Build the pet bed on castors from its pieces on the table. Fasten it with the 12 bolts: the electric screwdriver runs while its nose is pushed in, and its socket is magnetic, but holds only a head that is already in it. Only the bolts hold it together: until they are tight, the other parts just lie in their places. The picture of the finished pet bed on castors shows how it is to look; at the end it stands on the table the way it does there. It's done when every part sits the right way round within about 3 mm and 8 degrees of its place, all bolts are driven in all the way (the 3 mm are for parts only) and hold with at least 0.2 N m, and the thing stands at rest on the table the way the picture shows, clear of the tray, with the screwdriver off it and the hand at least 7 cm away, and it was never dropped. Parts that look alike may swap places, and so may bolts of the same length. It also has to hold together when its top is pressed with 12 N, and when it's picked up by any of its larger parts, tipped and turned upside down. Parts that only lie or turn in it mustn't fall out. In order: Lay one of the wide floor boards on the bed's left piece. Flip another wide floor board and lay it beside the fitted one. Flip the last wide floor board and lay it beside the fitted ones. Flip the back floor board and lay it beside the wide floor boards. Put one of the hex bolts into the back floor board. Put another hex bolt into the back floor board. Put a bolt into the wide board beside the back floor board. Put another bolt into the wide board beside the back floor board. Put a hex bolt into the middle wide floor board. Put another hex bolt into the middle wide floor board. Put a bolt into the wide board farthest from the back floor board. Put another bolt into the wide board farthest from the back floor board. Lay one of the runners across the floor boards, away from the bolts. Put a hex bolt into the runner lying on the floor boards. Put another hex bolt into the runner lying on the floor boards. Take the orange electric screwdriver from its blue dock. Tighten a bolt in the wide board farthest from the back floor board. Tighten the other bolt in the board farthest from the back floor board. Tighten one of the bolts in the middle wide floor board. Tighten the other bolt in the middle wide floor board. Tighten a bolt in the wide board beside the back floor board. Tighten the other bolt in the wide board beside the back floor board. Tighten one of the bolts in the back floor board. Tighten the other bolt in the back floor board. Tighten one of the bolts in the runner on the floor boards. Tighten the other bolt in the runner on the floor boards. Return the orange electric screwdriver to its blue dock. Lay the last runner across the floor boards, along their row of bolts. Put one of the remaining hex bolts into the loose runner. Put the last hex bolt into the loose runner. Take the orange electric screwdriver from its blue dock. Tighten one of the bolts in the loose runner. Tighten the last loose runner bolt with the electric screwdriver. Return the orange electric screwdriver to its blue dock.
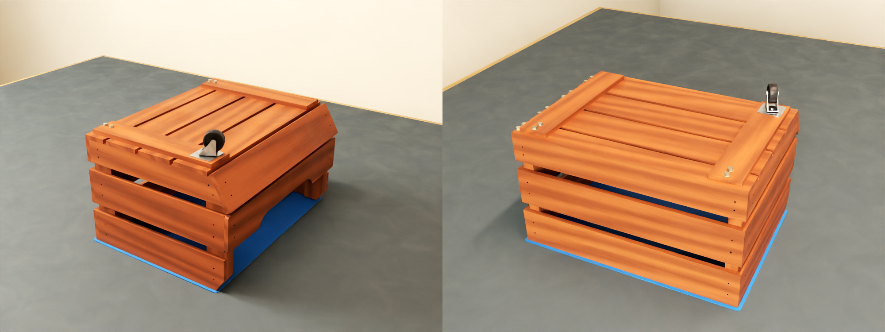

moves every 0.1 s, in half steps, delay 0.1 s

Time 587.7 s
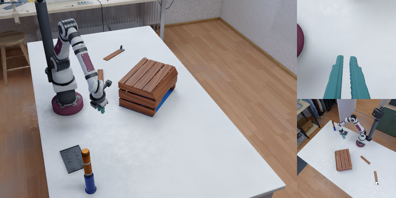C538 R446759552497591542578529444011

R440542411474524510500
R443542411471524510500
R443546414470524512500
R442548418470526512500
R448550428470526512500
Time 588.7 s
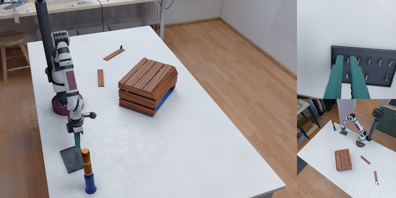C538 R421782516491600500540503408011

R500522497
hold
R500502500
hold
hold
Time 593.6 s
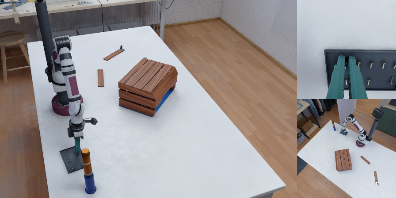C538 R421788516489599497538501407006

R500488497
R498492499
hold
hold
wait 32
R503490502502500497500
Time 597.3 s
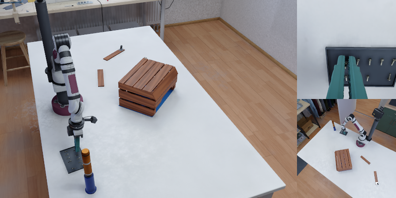C538 R421786516489599497538501407006

R508478506505498491500
R521462519508496483500
R534450537512496476500
R548444556516496474500
R558444569516496474500
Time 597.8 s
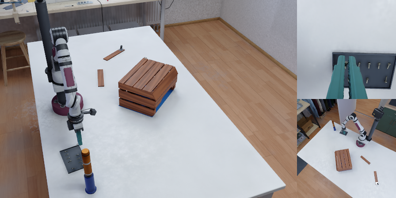C538 R426777521502600502540501408006

R564446577516494474500
R564448580514494476500
R562452583516496477500
R561456584515496478500
R561458584513496477500
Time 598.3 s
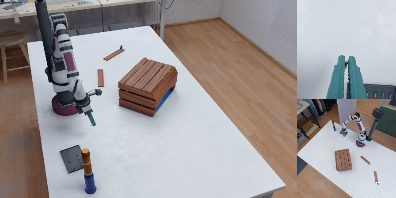C538 R441764541521597514544503410006

R563458584513496477500
R563460584515496478500
R561460584513496480500
R562462586512496479500
R568464585512496479500
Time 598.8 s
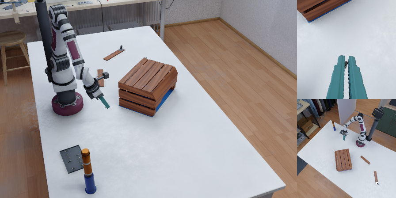C538 R458752564538589524548504412006

R571468585513496480500
R569470586513496480500
R569472586512496479500
R568472585511496480500
R567474586512496482500
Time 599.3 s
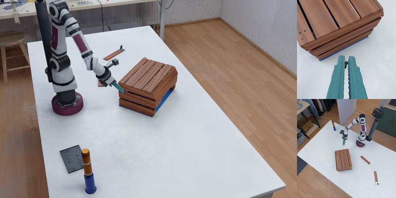C538 R474746584549581532551504414006

R565476588512496482500
R563478591511496480500
R560478591509496482500
R557482592511498483500
R555486595511498483500
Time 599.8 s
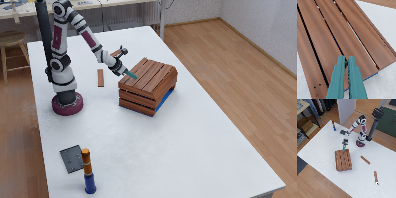C538 R490740607559570540554503416006

R551490597511496483500
R548492600508496483500
R545494600508496483500
R541494602511496483500
R537496604512496482500
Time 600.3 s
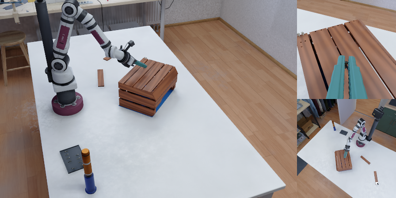C538 R502738632567559546556501417006

R536496606511496480500
R533500606512494479500
R529504605513494477500
R519512585514494476500
R511518557514494476500
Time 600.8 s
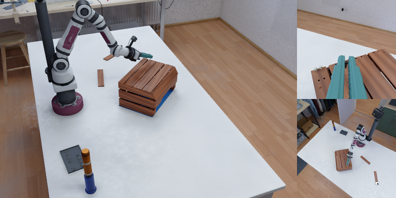C538 R511738659574542553559499419006

R505522529509496482500
R501524511
R500516503
hold
hold
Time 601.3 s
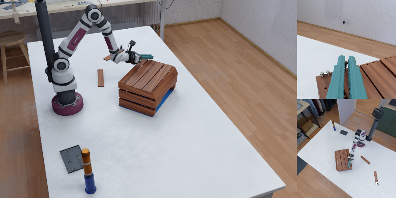C538 R512743664576531557561498420006

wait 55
R500502500
R500504500
R500504500
R500504500
R500504500
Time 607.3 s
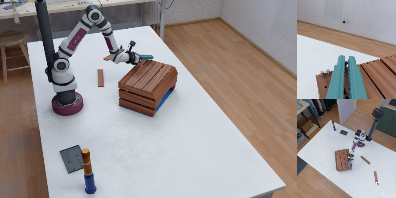C538 R512744664576531557561498420006

R500504500
R500504500
R500504500
R500504500
R500504500
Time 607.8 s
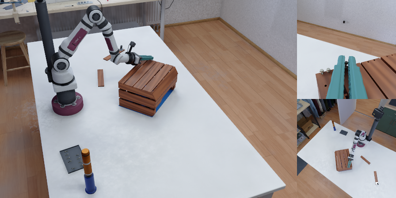C538 R512745664576531557561498420006

R500504500
R500504500
R500504500
R500504500
hold
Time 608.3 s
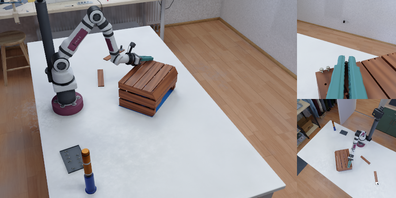C538 R512746664576531557561498420006

R500502500
hold
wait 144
R500500500500500500515
R500500500500500500505
hold
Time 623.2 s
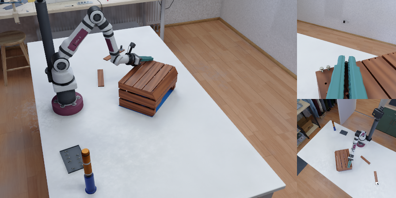C538 R511746664576531557561498421010

hold
R500492500
R501478498499500502500
R497468485495502509500
R491470460489504520500
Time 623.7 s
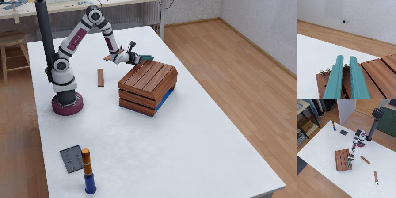C538 R511743663575534556560498420011

R485480432487504526500
R478490408487504526500
R472496398488504521500
R466500396489504520500
R463504396489504520500
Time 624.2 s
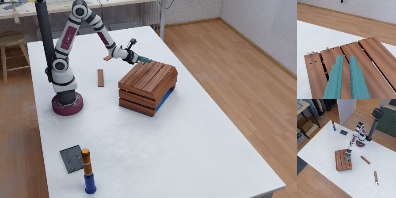C538 R506739644569551550558501419011

R460506396489504517500
R459508398489504517500
R456512401491504518500
R455514403491504518500
R452514403490504515500
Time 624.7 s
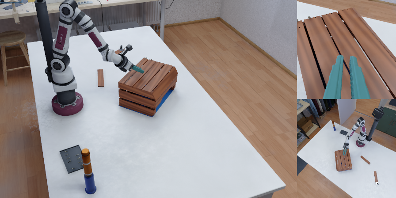C538 R496741617562565544555503417011

R447514404489504517500
R442516403491504518500
R438518402491504518500
R437520406491502518500
R437520409489502520500
